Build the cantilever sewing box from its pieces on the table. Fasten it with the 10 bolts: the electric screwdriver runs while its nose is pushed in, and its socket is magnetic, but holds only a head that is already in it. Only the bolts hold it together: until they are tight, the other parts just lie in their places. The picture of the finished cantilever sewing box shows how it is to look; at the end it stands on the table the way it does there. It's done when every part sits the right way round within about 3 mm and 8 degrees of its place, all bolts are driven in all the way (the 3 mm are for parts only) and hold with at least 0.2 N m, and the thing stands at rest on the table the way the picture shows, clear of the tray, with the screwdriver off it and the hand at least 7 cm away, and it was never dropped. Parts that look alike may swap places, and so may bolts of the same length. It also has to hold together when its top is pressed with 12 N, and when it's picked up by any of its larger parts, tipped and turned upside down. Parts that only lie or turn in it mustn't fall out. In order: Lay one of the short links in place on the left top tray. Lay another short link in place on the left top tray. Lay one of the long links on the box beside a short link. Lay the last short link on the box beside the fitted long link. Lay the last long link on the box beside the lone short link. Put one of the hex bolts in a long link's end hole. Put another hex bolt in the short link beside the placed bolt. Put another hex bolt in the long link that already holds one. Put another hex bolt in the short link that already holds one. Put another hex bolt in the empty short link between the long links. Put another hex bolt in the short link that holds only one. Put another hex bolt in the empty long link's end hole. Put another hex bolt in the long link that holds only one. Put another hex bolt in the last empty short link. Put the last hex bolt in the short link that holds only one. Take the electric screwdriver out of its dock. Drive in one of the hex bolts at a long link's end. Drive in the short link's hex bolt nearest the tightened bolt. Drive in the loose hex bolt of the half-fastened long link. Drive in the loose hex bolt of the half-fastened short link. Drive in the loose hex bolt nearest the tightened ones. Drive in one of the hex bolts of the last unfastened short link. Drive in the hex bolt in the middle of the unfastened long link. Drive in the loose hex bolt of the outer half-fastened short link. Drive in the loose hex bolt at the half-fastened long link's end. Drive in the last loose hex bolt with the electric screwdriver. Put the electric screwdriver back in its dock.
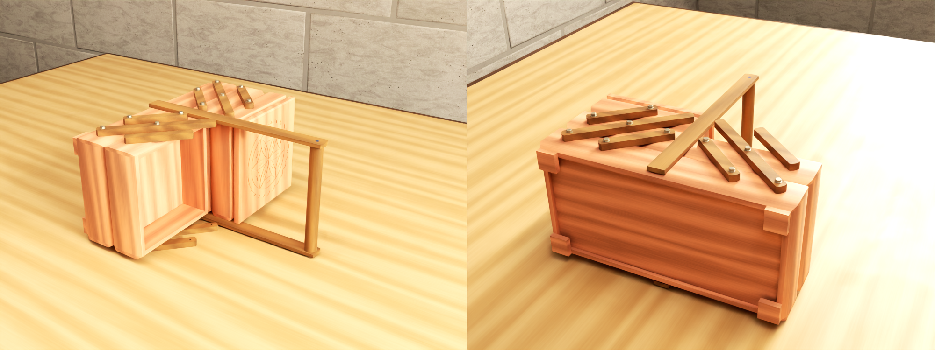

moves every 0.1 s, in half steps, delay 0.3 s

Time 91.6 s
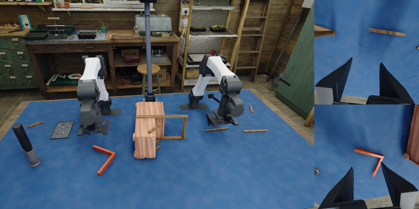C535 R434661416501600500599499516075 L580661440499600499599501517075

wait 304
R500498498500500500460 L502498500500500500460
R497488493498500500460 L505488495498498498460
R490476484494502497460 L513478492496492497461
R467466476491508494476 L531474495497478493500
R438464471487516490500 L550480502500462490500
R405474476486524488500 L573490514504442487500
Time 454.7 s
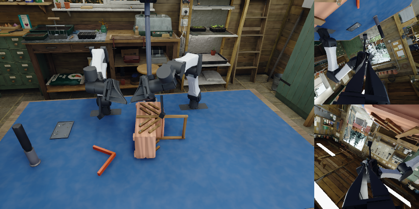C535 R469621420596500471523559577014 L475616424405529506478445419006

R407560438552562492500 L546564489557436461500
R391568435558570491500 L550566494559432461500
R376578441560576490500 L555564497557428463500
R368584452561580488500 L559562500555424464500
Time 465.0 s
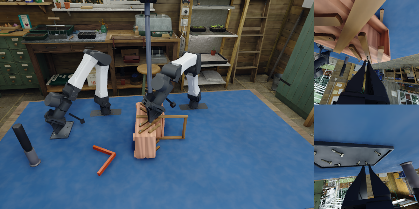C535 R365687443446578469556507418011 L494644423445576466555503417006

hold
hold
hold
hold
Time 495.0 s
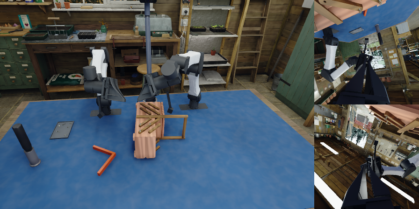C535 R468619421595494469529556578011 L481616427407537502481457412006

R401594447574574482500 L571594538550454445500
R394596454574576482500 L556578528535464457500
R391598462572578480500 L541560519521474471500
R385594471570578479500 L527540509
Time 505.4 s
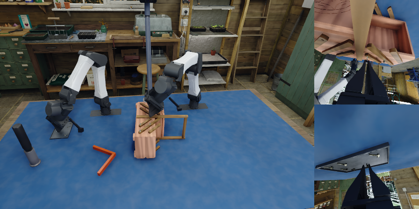C535 R366688450436576509497509400011 L494645435432573495507500400006

hold
hold
hold
hold
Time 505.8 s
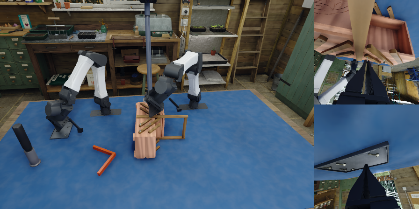C535 R365688450435576508497509400001 L494645435432573495507500400006

hold
hold
hold
hold
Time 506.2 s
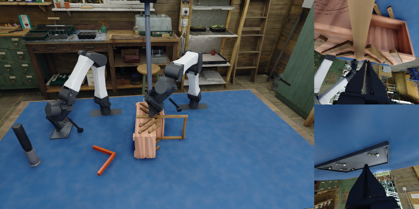C535 R365688449435576508497508400001 L494645435432573495507500400006

hold
hold
hold
hold
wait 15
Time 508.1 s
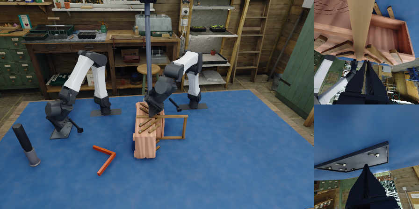C535 R365688449435576508497508400001 L494645435432573495507500400006

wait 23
R502496500
R502478498500496498500 L498500498
R510460491499490496500 L496502497
R522444479497480493500 L496506497
R541446462494464489500
R564460442490444484500 L499506496
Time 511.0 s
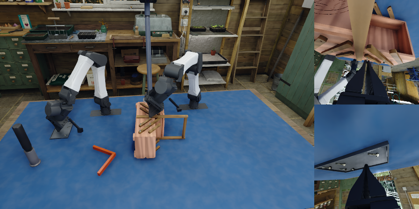C535 R365688449435576508497508400001 L494645435432573495507500400006

R586476423487428482500 L499504496498498500514
R600486411483416481500 L499502496498498500507
R605486404478410484500 L499498496
R606476400474408488500 L501496494
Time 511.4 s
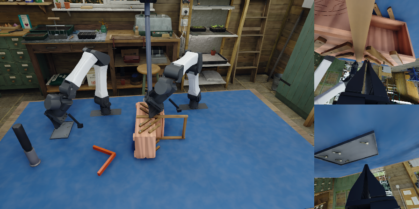C535 R368679444435576497509503400001 L493646435432573496506500400006

R604462398469408493500 L503492494
R604448398464408498500 L503484496
R603436402459408501500 L504476499
R604424408457410505500 L510466502
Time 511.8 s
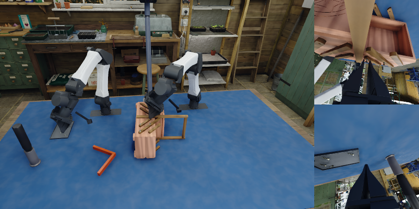C535 R382677432448579468546494411001 L493647435432573496506500400013

R605414414454410509500 L511462506502500498505
R608400421450412510500 L509458510504502501500
R611390429447414514500 L503448509499508506497
R613382440445416515500 L492430501489518520500
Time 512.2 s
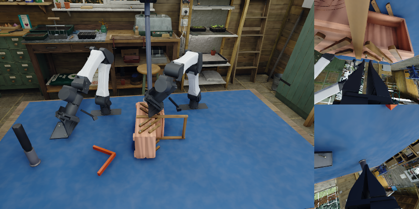C535 R395671421466573441574482435001 L493644434431572494507498400013

R616378450444416517500 L483410495476530535500
R620378463442418519500 L475400492466540545500
R624380476442418521500 L473388493459548552500
R626382488442420521500 L470378497450552557500
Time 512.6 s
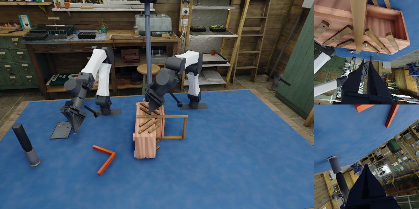C535 R412656410495554416595476479001 L494635433429570492506495400015

R626384499440420522500 L472378499446552556500
R626386509440420522500 L471386505446550554500
R626392521438420522500 L464402508452542547500
R627400531438420522500 L453430513462532536500
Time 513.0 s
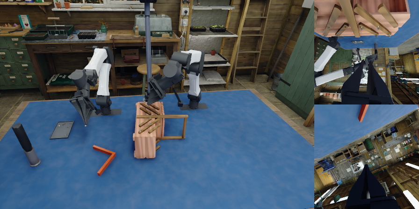C535 R426643406521536409597482515001 L492624431418557495495483402015

R627408541438420522500 L447456512
R626418547438422520500 L452474506481512517500
R623426555436422520500 L464484498
R618436560436422518500 L482492489
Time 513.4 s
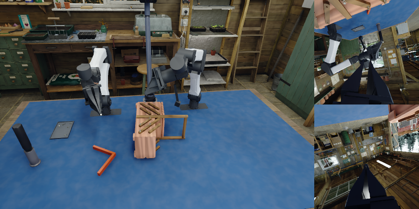C535 R446628408555514418583502555001 L488609432406535503481458411015

R609442565439426516500 L493494483
R598450567443430513500 L497496483
R583458564448440510500 L496498487
R566468556456450507500 L497498491500502502500
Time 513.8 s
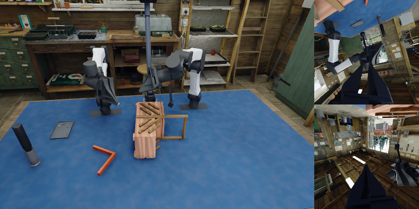C535 R463619415580502440557525578001 L483608433405530506480451415015

R549476545465462504500
R531482532475472502500
R519486521482482501500
hold
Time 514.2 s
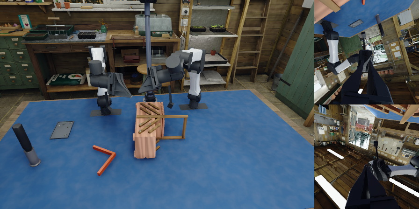C535 R477614423595496468531545584001 L483608431404529505480450416015

hold
hold
hold
hold
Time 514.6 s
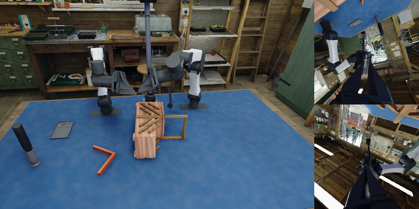C535 R480613427597495478521552583001 L483607430404529505481449416015

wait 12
L499502504
hold
hold
hold
hold
hold
hold
hold
hold
hold
hold
L497500508
L496496513
L494496513
hold
L497494508
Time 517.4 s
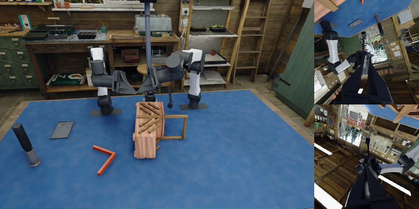C535 R481612427598495479520553582001 L482607430404529505481449416015

L497496506
hold
hold
hold
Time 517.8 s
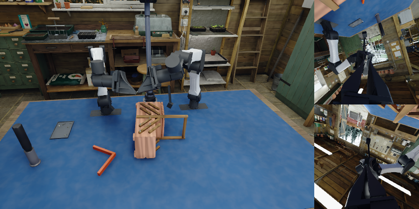C535 R481612427598495479520553582001 L482607431404529506480450416015

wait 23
L498496500
L496500497
L493502495
L491504494
L488502496
L488504496
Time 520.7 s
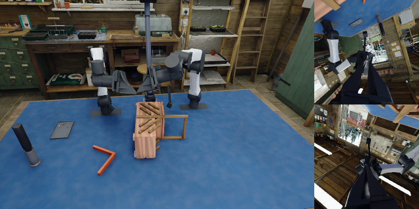C535 R481612427598495479520553582001 L481607432404529506480450416015

L488504496
hold
L495502493
hold
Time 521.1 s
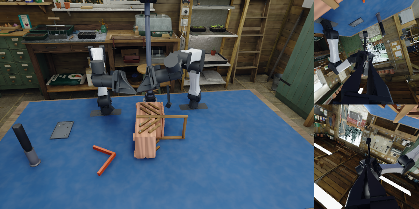C535 R481612427598495479520553582001 L480608432404528507479450416015

hold
L499502494500498500485
hold
hold
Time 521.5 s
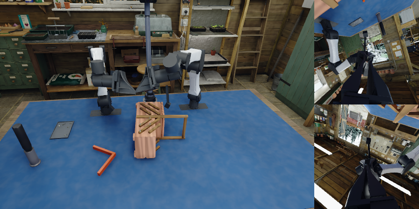C535 R481612427598495479520553582001 L479608432404528507479450416015

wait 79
R502494502496498499515
R502494502496498499508
hold
hold
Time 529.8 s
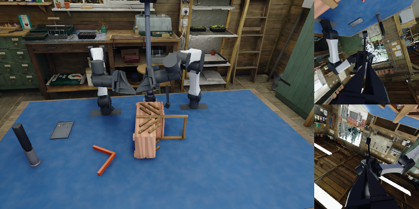C535 R481612427598495479520553582001 L479608432404528507479450416006

hold
hold
hold
R500496502
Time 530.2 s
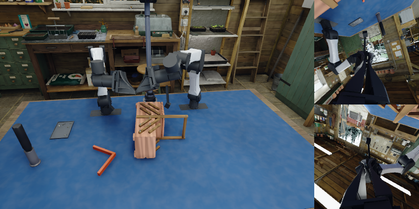C535 R481612427598495479520554582009 L479608432404528507479450416006

R495498503
R489500504
R479502507 L501504496500498498500
R466504511 L508510499503496494500
R458506509500500500500 L515524507511496486500
R456510499511506498500 L506548527521494473500
R458514483523516496500 L496574550533494461500
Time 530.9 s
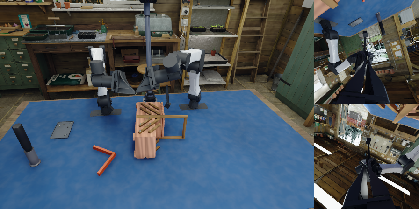C535 R479613427598495479521554582009 L479608432404528507479450416006

R455524466538530492500 L490602571541492446500
R447530453548540490500 L496616585543492436500
R435540443561552486500 L509620591543490426500
R423548439568560483500 L525618595539490421500
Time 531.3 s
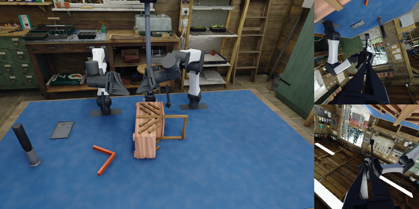C535 R472614426597495475524552582009 L479611434406534507477455414006

R415552439573564478500 L538612591535492425500
R410554445573568476500 L547604583530494432500
R405558448573570474500 L547582558519494448500
R404560454574572472500 L537562536
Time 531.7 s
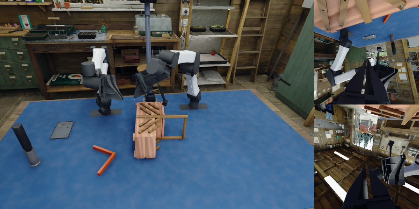C535 R464618420590498456543533584009 L475624446418556515468478408006

R399566461572572469500 L526540516
R398570469572574467500 L513522506
R396572479568574467500 L502514498
R395572487567576464500 L494510497
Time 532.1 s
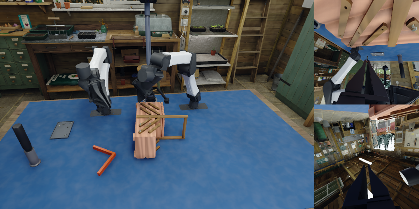C535 R451624412572506431569502572009 L480638457436574522466498406006

R393572495565578464500 L492508499
R394572501563580464500 L492504499
R393572509558580465500
R392572517557582465500 L495498495
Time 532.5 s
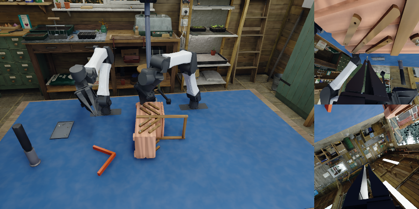C535 R437632407548521415587474542009 L482642458439576523466501406006

R391570524555582464500 L497498495
R394566529552584466500
R396566538552584466500
R399568544552586468500
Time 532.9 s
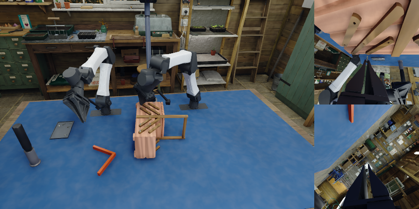C535 R422640407520538410589454500009 L481642459439576522466500406006

R400568554550588470500
R402566563549588472500
R405564571549590474500
R408562576547590475500
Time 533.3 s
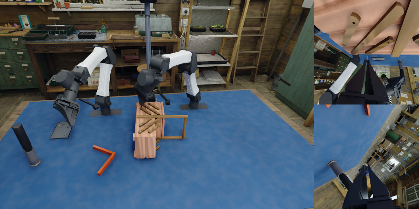C535 R407648410495557418573446458009 L481643459439576522467500406006

R413562583548590480500
R416562590547590484500
R421560598549590488500
R423558607550590492500
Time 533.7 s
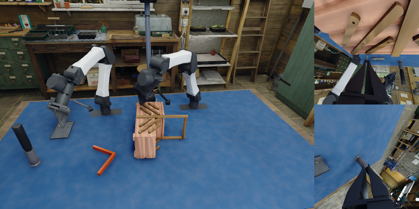C535 R393656417474574438542451424009 L481643459439576522467500406006

R426554615551590498500
R431550620552588503500
R432546627554586507500
R434542631555584511500
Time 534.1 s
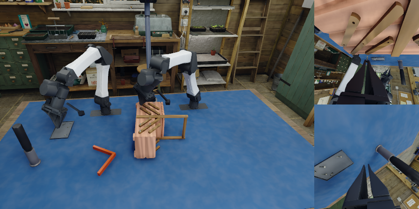C535 R381664428461587469503467406009 L481643459439576522467500406006

R438538630554576515500
R443536622552568519500
R453538602541552519500
R463540577532538517500
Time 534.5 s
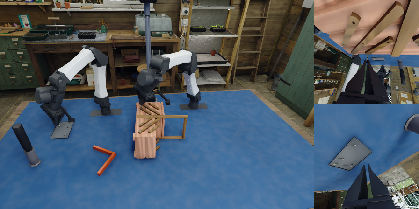C535 R371672443457590507464490407009 L481643459439576522467500406006

R475536551520522513500
R483530528513510510500
R486522514
R485516508
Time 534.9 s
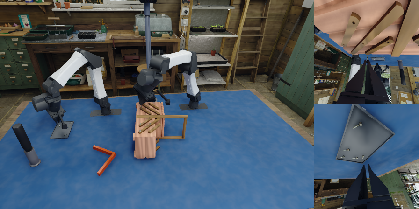C535 R364679458459583539439507421009 L481643459439576522467500406006

R485512506
R487510504
hold
hold
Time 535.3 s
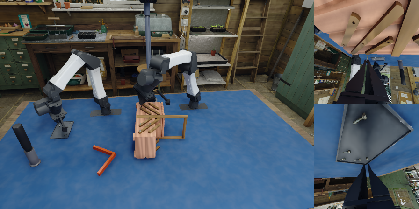C535 R363683462459579545436510424009 L481643459439576522467500406006

hold
hold
hold
hold
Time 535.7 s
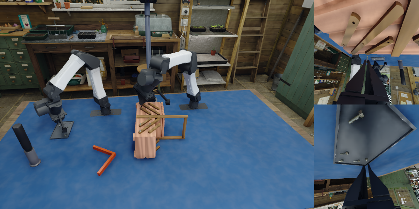C535 R362684463458579545435509424009 L481643459439576522467500406006

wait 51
R496506501 L499500496
R496514501 L499504496
R495518503 L499506496
R496520501 L498506498
R494516501 L497504495
